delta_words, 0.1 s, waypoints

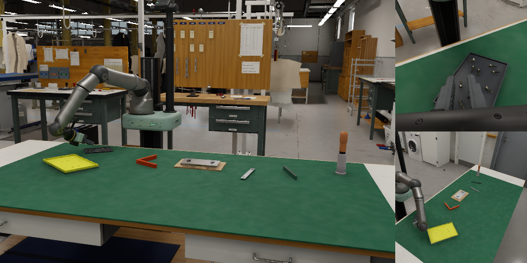R -583 484 2080, 54 47 70, 79 0 -61, 19. Base. Camera 532, 0 20 98, 100 -1 0

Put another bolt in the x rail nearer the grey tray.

R right 1 down 12 away 2 tipaway 0 B500501500
